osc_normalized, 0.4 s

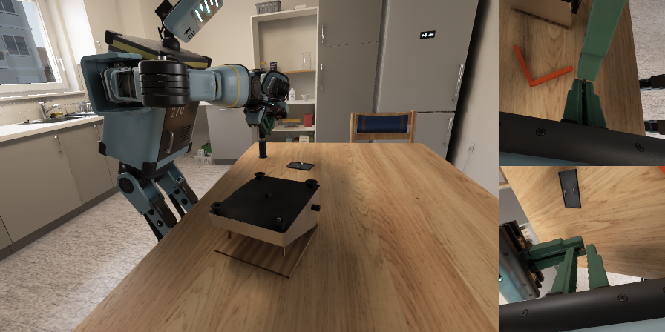R 447 -13 232, 11 65 -75, -14 -74 -66, 14. L 451 16 212, -12 -66 -74, -98 17 0, 3. Base. Camera 652 -931 419, -27 90 -34, 96 27 -7

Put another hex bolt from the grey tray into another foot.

[0.003, 0.019, -0.028, 0.000, 0.000, 0.000, 0.74, 0.000, 0.000, 0.000, 0.000, 0.000, 0.000, 1.00, 0.000, 0.000, 0.000]
